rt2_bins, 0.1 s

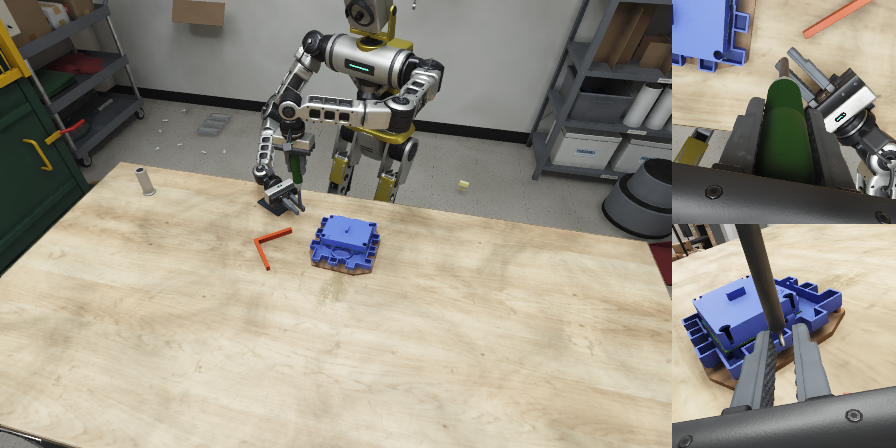R 513 35 85, 22 97 -13, 97 -22 0, 15. L 514 42 257, -2 0 -100, 29 -96 0, 30. Base. Camera 1228 693 983, -58 -41 -71, -58 82 0

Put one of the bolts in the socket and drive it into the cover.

0 128 127 128 128 128 128 221 128 128 130 128 128 128 254 128 128 128
